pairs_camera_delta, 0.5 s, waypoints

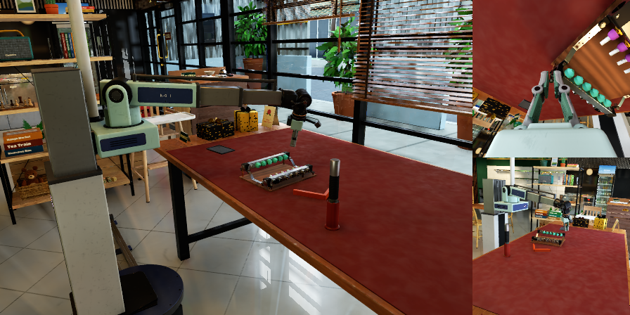R 271 -70 1702, -9 83 55, -23 52 -82, 9. Base. Camera 593, -4 -95 -31

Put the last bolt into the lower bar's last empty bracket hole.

position x=+84 y=+68 z=-114 rotation rx=-5.9 ry=+5.0 rz=+20.5 grip=-1 | base forward=+0 left=+0 turn_left=+0.0
